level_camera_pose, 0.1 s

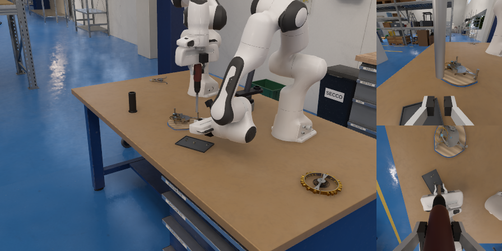R 46 391 1459, 1 100 -1, 83 0 56, 35. L 60 612 1442, -69 11 72, 72 1 69, 14. Camera 713, 1 40 92, 100 -2 0
R512598615501600499583500556035 L515653611431511572572501569014

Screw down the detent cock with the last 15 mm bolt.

R507597621501600498583500556000 L518653607433521571574517565014
